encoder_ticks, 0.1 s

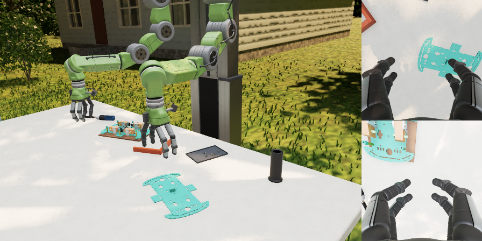R joints 14 -6 50 49 37 -114 -8, 502 -304 107, 0 0 -100, 86 52 0, 44, tips 18 -30 146, 18 30 146, -18 29 147, -18 -29 146. L joints 11 -8 54 48 39 -117 -66, 503 278 121, -1 0 -100, 7 100 0, 111, tips 18 63 147, 18 -64 147, -18 -64 147, -18 64 147. Torso joints 815. Base. Camera 1083 1045 550, -63 -70 -33, -73 68 -5
2208,1979,2616,2608,2471,756,1958,44,18,-30,146,18,30,146,-18,29,147,-18,-29,146,2173,1961,2664,2596,2495,722,1300,111,18,63,147,18,-64,147,-18,-64,147,-18,64,147,815,0,0,2048

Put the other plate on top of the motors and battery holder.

2208,1979,2617,2608,2471,756,1958,44,18,-29,146,18,30,146,-18,30,147,-18,-29,146,2195,1996,2645,2552,2471,763,1438,83,18,52,149,18,-45,150,-18,-45,150,-18,44,149,815,0,0,2048
